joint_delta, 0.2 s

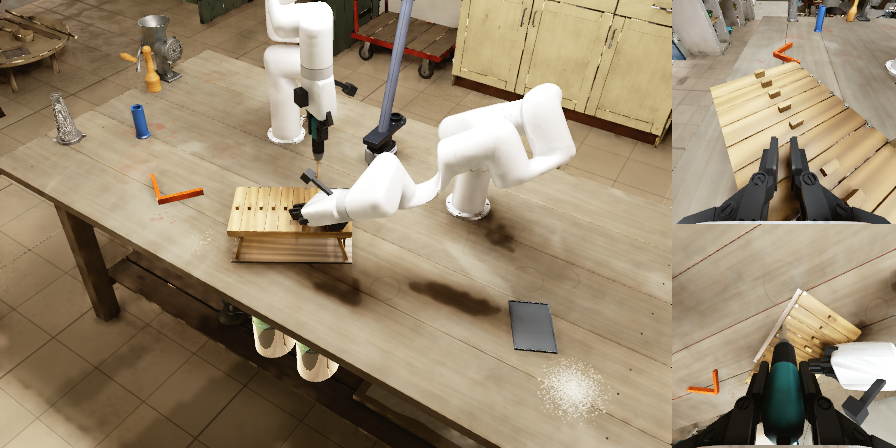R joints 31 -5 18 110 2 75 -108, 355 16 302, 0 0 -100, 41 91 0, 31. L joints -61 54 81 139 26 15 -104, 486 53 140, 5 -87 -49, -100 -6 0, 12. Camera 1419 793 1126, -63 -42 -65, -56 83 0

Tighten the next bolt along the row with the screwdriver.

R500499500506500495500469 L504498494501500498501501
